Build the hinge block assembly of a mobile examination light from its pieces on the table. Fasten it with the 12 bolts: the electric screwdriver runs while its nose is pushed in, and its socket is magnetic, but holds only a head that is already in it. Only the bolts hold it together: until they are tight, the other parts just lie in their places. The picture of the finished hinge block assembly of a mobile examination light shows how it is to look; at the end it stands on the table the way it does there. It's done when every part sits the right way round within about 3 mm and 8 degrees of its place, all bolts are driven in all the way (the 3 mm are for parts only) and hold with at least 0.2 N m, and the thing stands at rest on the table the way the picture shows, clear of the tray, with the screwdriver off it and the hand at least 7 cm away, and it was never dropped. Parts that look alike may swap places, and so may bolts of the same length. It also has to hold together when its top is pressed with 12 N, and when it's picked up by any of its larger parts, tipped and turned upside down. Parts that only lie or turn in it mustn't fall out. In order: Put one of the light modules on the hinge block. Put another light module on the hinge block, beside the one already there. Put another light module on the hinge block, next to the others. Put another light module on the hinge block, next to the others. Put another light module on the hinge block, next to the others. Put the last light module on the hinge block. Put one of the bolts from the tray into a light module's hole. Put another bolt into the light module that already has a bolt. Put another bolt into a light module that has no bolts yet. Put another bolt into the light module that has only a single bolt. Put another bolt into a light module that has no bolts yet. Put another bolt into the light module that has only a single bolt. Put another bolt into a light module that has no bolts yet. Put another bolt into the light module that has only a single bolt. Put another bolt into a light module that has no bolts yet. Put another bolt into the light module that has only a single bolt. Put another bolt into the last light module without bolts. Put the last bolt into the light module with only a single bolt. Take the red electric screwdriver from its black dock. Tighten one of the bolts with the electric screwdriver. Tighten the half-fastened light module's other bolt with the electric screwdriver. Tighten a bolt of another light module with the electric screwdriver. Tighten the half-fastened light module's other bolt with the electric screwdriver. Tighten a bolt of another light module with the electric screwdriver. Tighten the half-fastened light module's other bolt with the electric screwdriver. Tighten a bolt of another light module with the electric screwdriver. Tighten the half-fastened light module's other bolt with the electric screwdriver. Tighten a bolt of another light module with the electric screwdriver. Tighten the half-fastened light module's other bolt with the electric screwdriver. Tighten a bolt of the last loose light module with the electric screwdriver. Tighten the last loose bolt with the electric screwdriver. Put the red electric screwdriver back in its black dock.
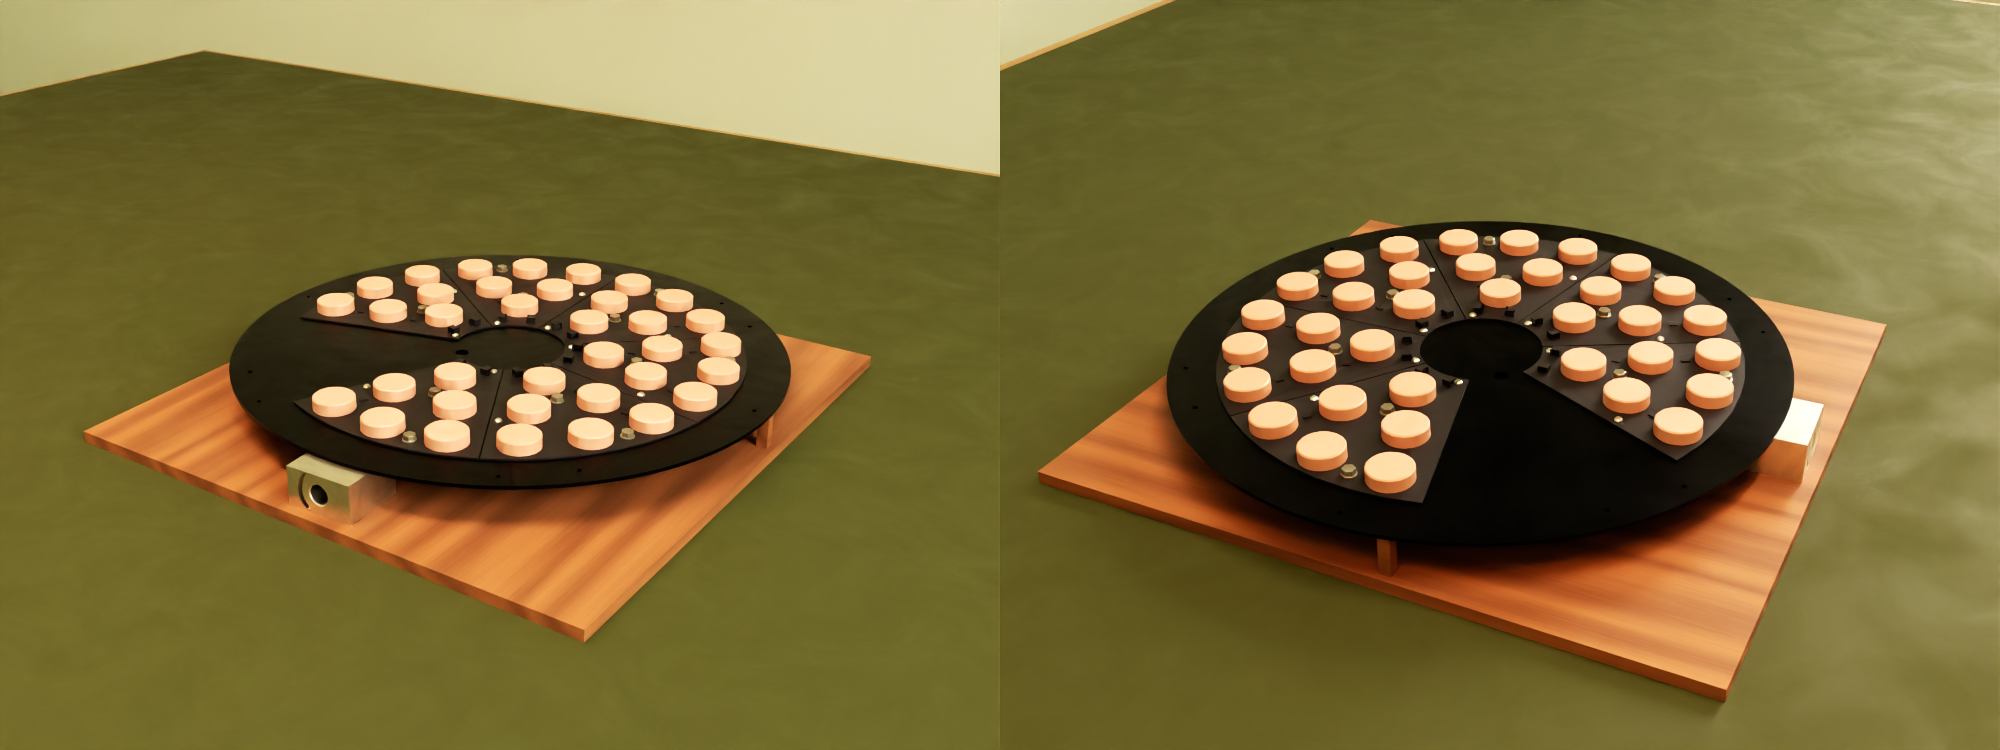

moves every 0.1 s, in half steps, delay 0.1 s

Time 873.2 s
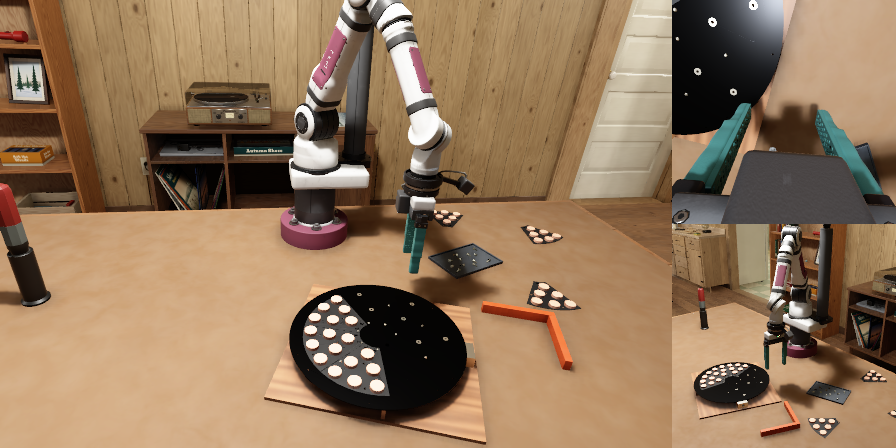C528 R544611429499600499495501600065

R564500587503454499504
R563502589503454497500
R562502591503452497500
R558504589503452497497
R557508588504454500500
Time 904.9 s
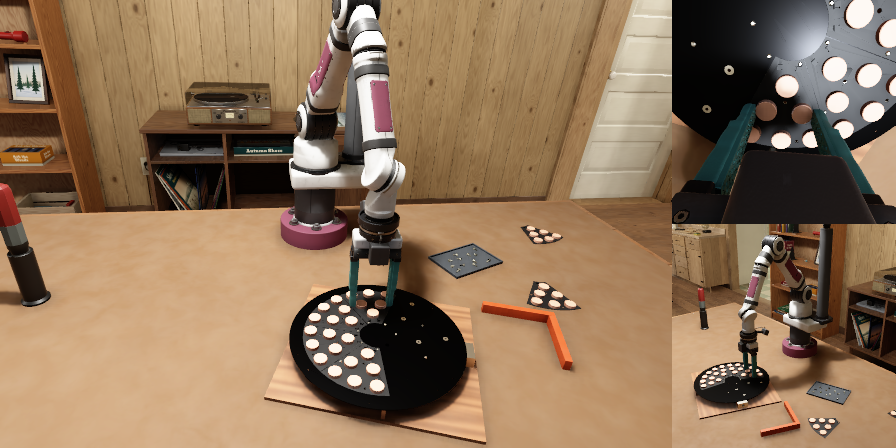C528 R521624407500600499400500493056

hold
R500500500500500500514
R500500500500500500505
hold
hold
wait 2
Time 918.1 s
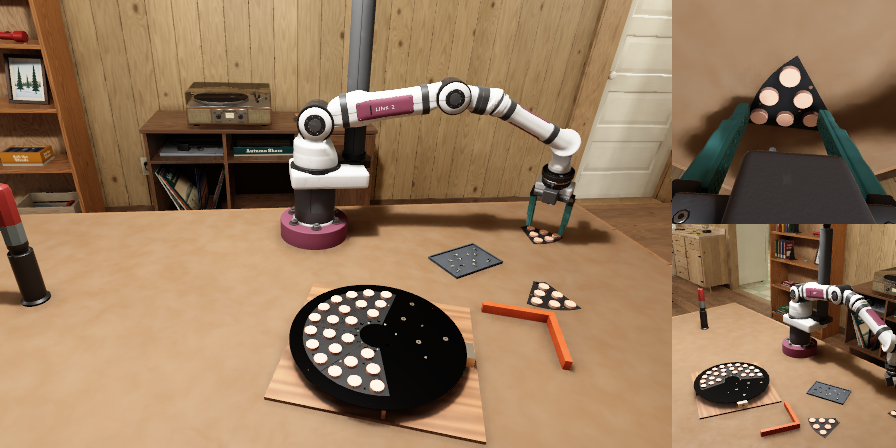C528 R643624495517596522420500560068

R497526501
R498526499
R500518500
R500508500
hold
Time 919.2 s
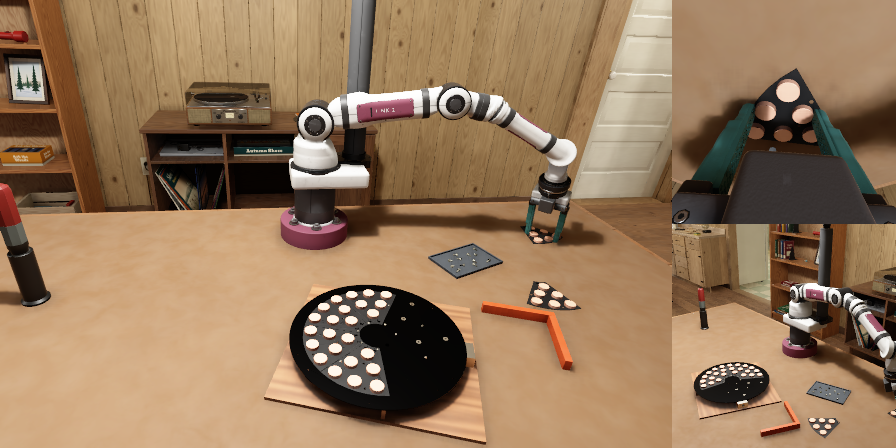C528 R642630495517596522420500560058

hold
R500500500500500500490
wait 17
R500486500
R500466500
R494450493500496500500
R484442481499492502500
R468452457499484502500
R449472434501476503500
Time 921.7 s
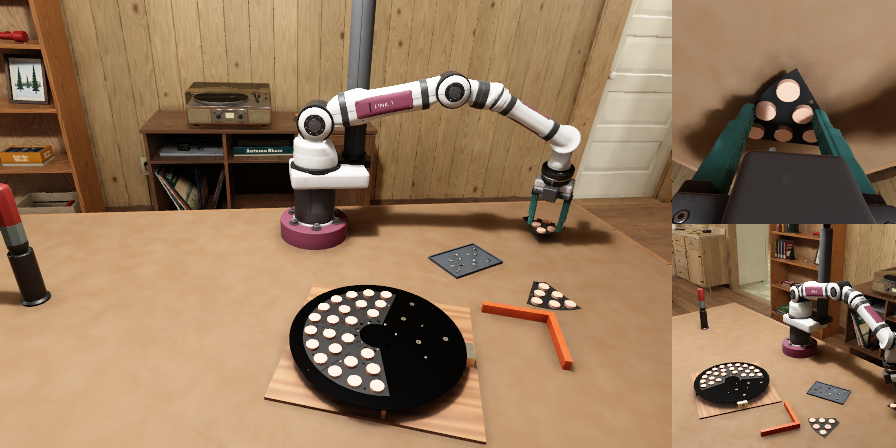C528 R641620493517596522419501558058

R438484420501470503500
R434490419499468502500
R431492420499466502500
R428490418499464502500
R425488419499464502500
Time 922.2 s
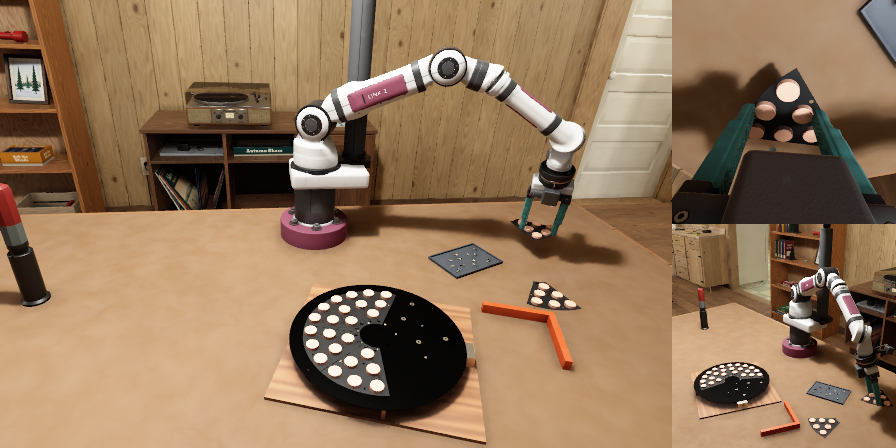C528 R625615473511596526406501535058

R424488423498464504500
R422490427498462504500
R419490428498460504500
R418492432499460502500
R417496433499458502500
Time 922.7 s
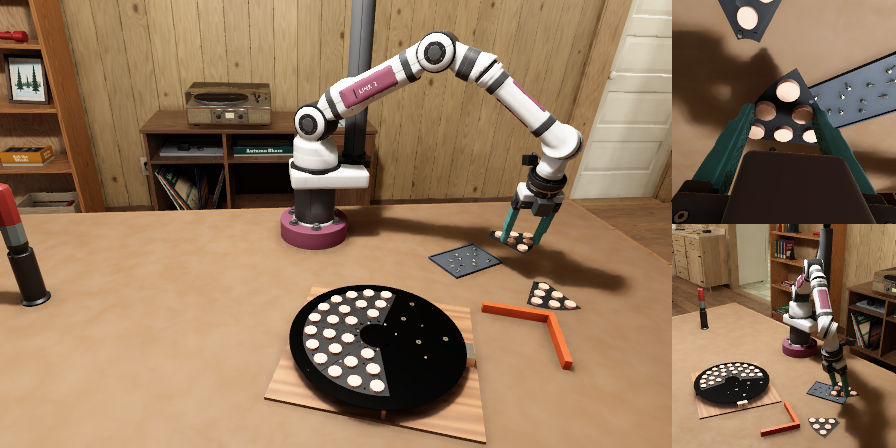C528 R604612452501596528400501501058

R415496433498456504500
R412496431498456504500
R412498431498454504500
R412500431498450504500
R413502432499448502500
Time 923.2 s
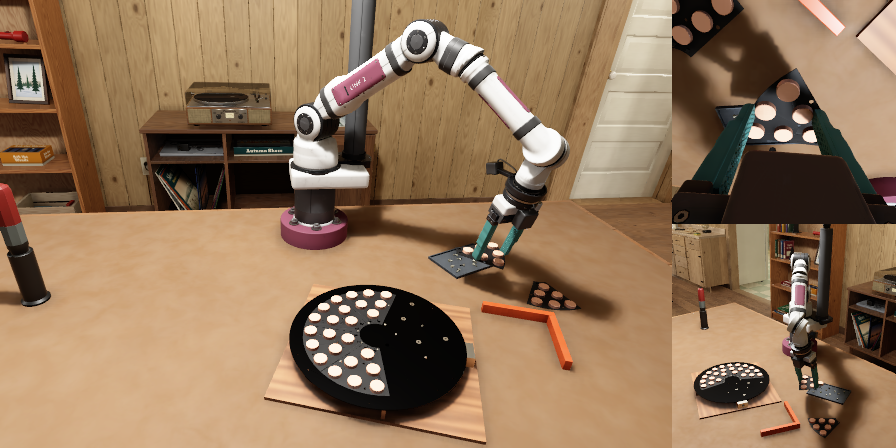C528 R581611433490596526408501462058

R414504430499450502500
R414506430498448504500
R413506427498446504500
R413508427499446502500
R415510433499448502500
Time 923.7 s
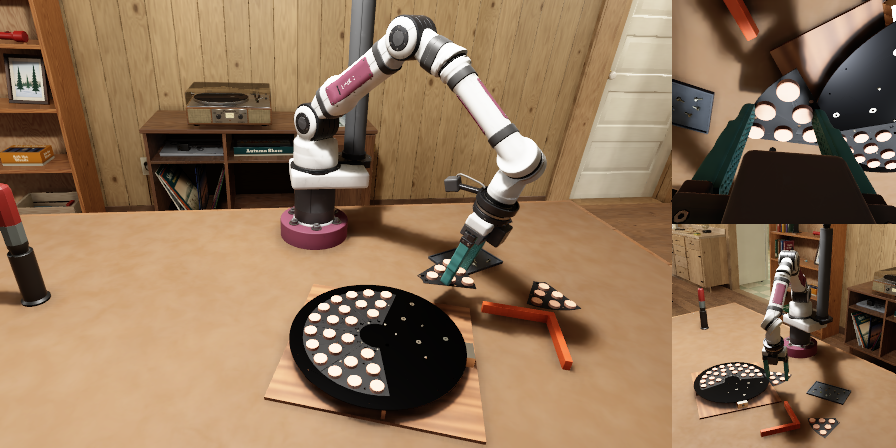C528 R558612414479596518436501423058

R428516444497456501500
R445524456497466501500
R466530473499478502500
R485532489499490502500
R497524497
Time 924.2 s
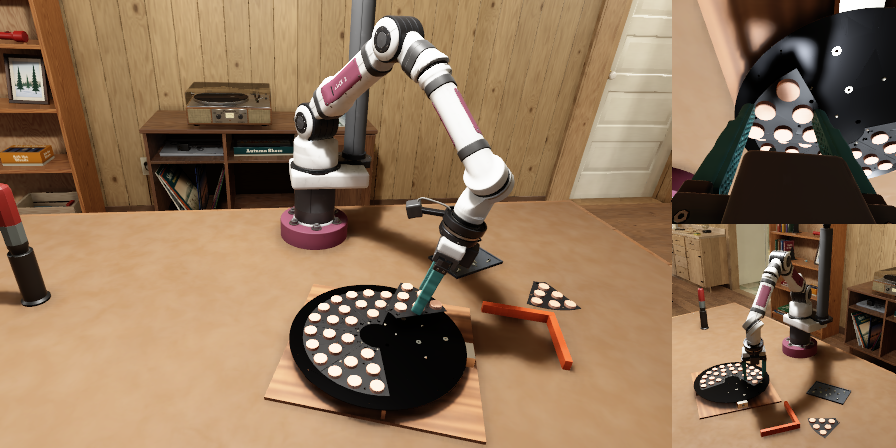C528 R542617400474596510466501406058

hold
R500502500
hold
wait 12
R500502500
R499510502
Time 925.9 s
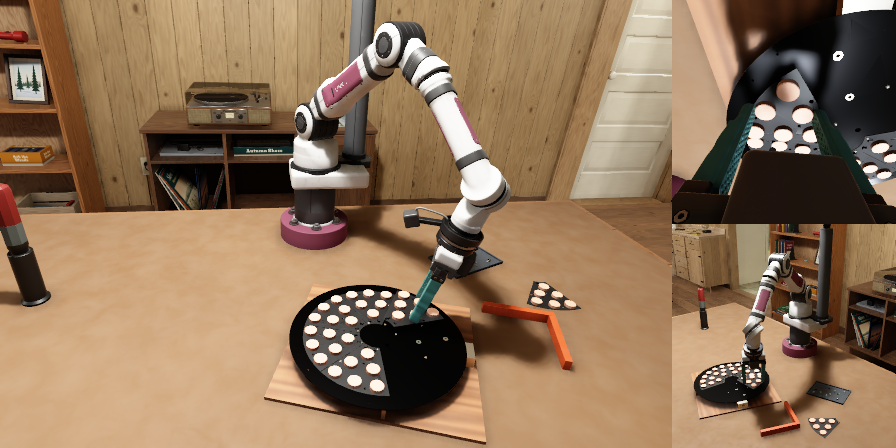C528 R541620400474596509467500406058

R501516503
R501516503
R500510500
hold
hold
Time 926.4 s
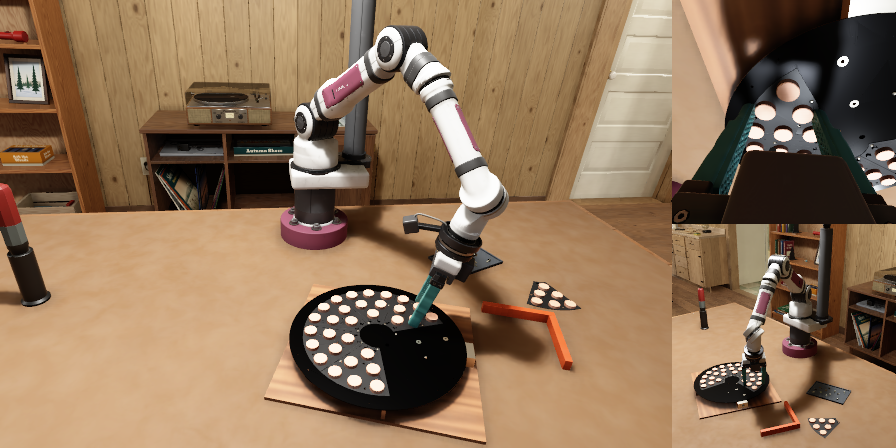C528 R541623400474596509467500406058

hold
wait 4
R500502500498500499514
R500502500498500499505
hold
hold
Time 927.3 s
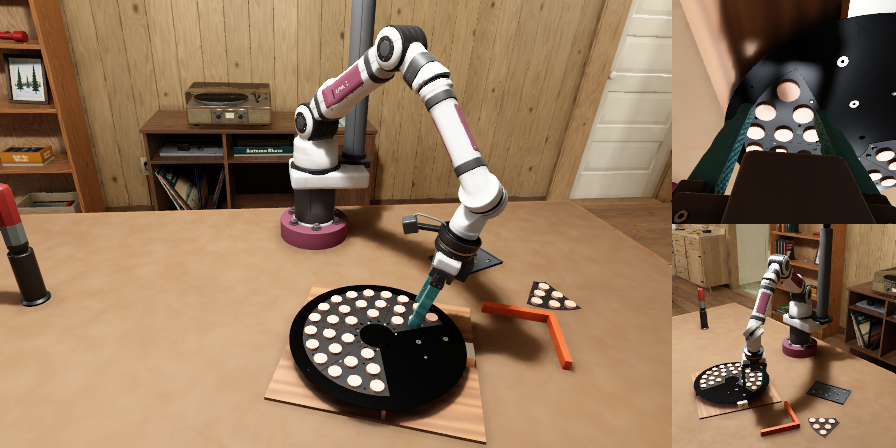C528 R541623400474596509467500406063

hold
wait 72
R500494500
R500474500
R510458502500506500504
R535456504499520497500
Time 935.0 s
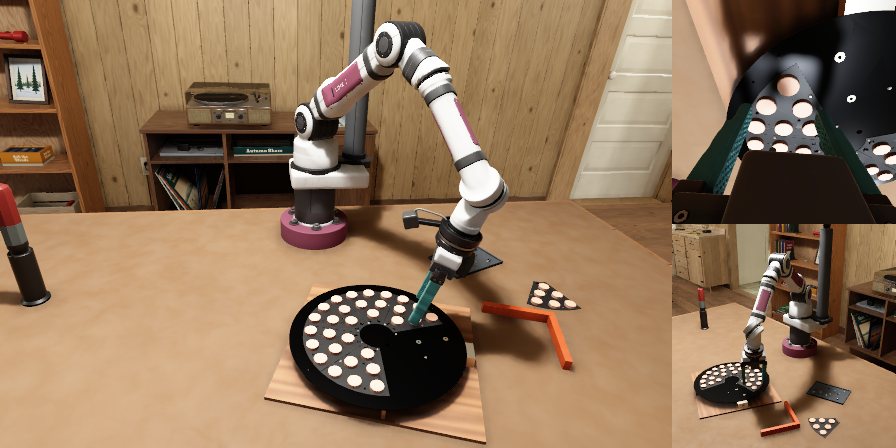C528 R541620400474596508467499406063

R565464505498532495500
R588478508497542492500
R599492513495550491500
R603496517493552491500
R606498522491552490500
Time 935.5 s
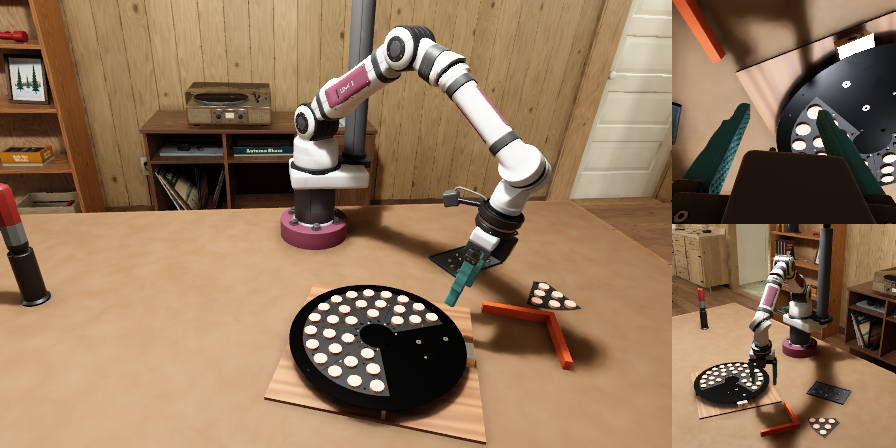C528 R562613403483598512436499424067

R606502526491552490500
R604506532491552490500
R601508539490550492500
R598510547490548494500
R596512550490548494500
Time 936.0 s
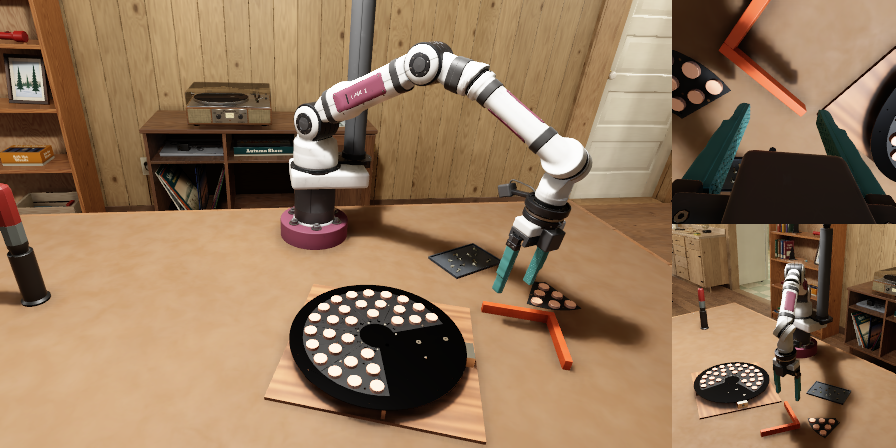C528 R590614412495599509408498461067

R595514552492548494500
R592516551491546496500
R582520547491540496500
R563530537493530497500
R539536525497520497500
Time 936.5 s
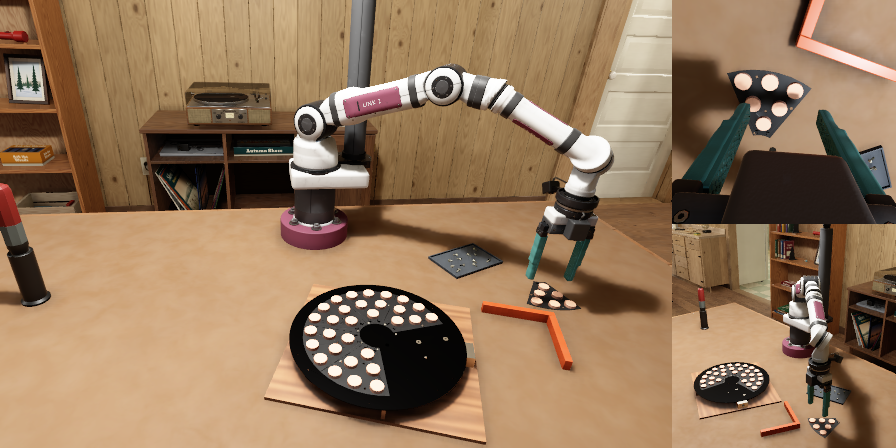C528 R613618426499600501400499501067

R519536512497510497500
R505530504
R500518500
hold
hold
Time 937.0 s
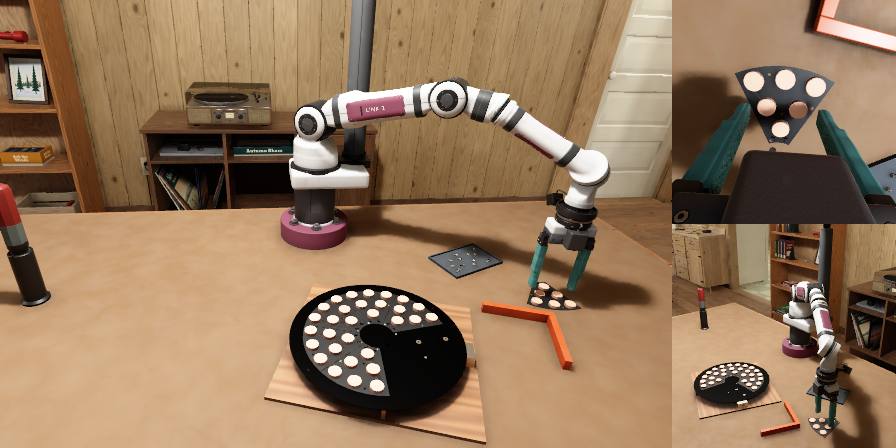C528 R616625429500600500400500508067

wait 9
R500502500
R502512501
R502522501
R502524501
R500520500
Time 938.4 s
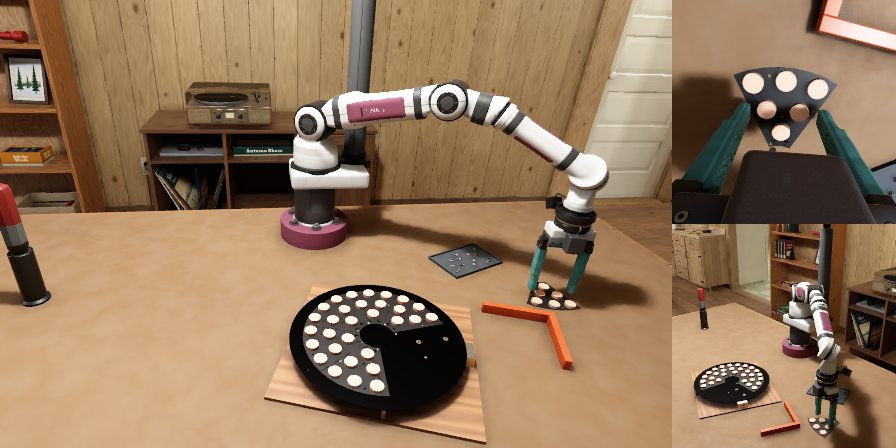C528 R616628429500600500400500508067

R500512500
hold
hold
R500500500500500500482
hold
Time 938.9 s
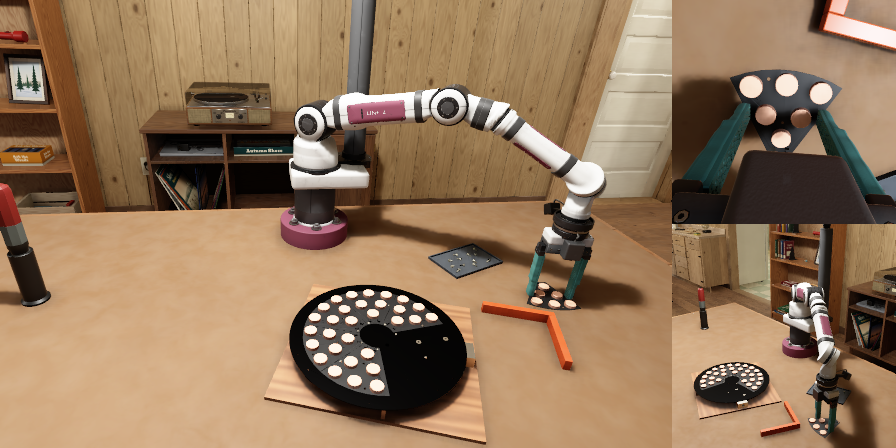C528 R617630429500600500400500508067

hold
hold
hold
hold
R500500500500500500490
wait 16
R500494500
R500476500
R498458499
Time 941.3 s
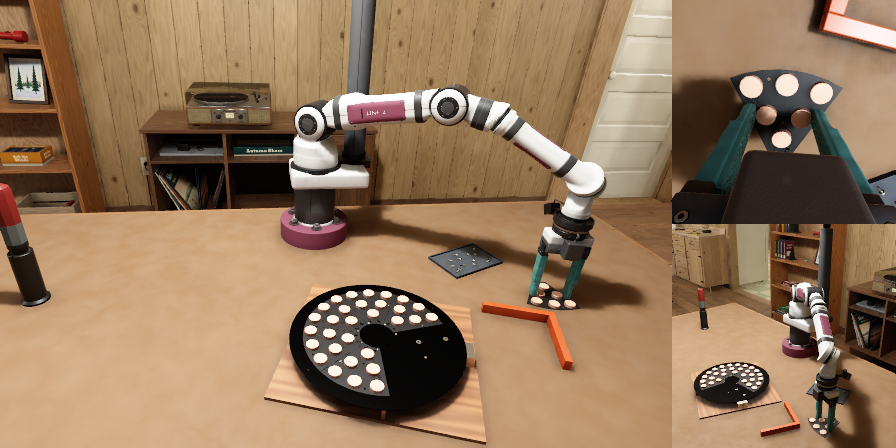C528 R617630429500600500400500508056

R485446489502494501500
R468442478502484501500
R445458464499472502500
R425474452499462502500
R414482445501456503500
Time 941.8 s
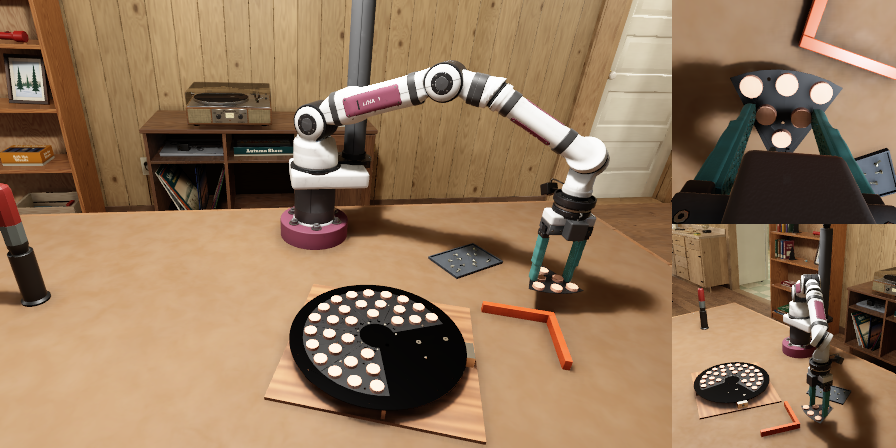C528 R610617424501600500400501496056

R409486443501454503500
R407488442499452502500
R406490444499450502500
R406492446498448504500
R407494448498448504500
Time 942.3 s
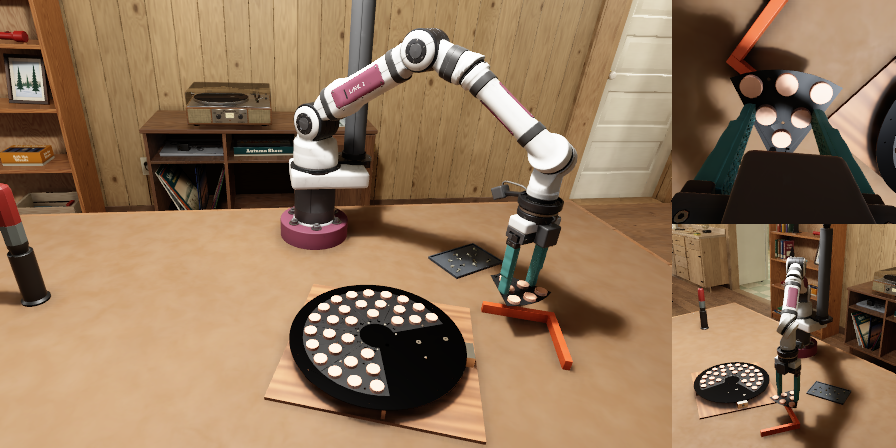C528 R586613408501600500411501454056

R408494449499446502500
R413496449499446502500
R413502449499446502500
R413506449499448502500
R414506452499448502500
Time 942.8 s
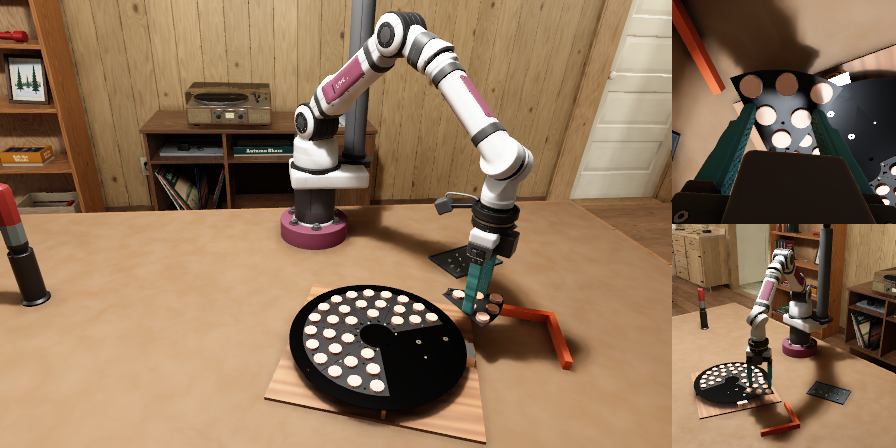C528 R562612394501600500444501417056

R421506455498450504500
R434516462499458502500
R451526471499470502500
R475532483497484501500
R492532494
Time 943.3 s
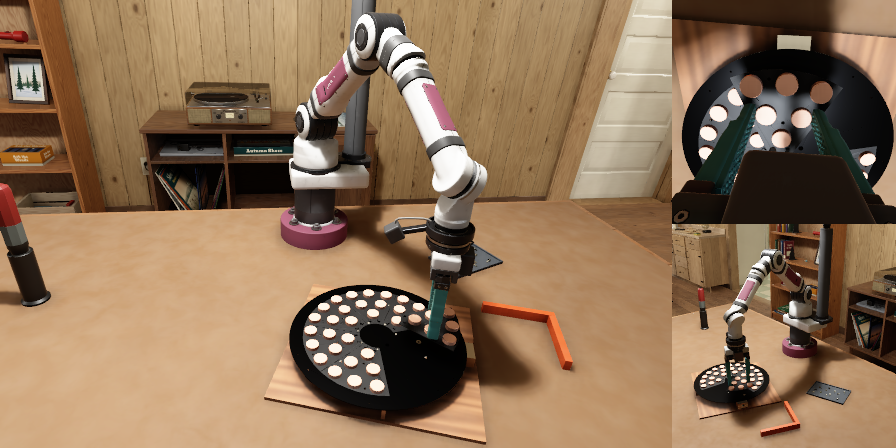C528 R544616383500600500482500402056

R498520499
R500506500500500500500
hold
hold
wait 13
R500504500
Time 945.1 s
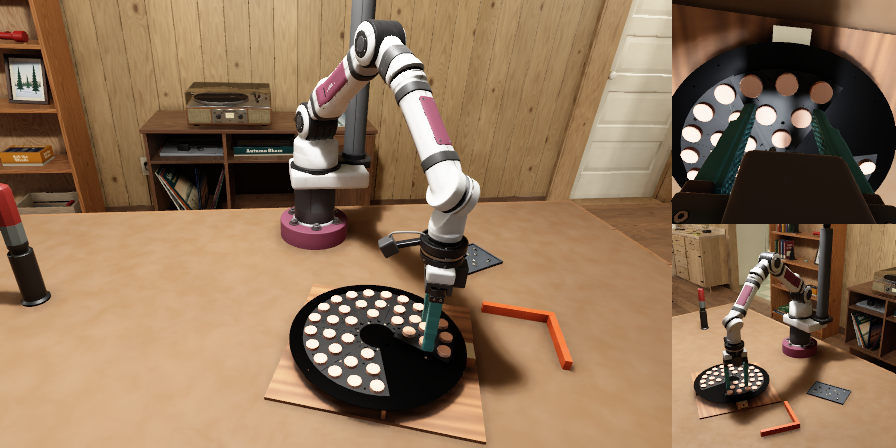C528 R543620382500600500484500401056

R501514498
R501518498500498500500
R500514500
R500508500
hold
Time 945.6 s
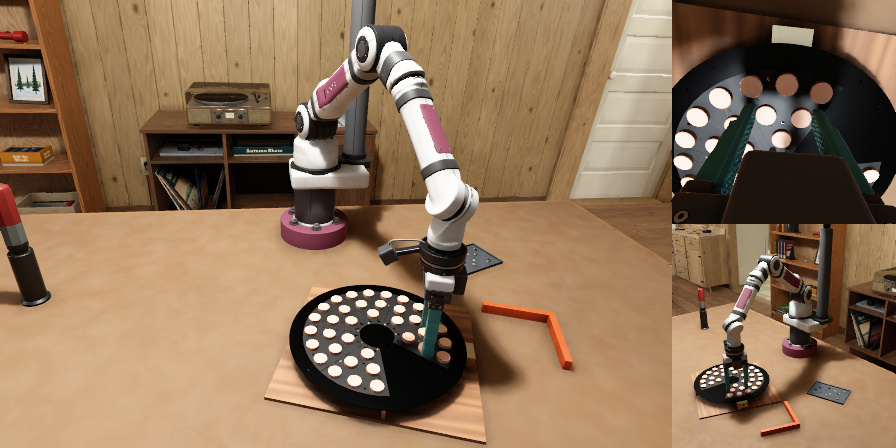C528 R543623382500600500485500401056

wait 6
R500502500500500500514
R500502500500500500505
hold
hold
hold
hold
hold
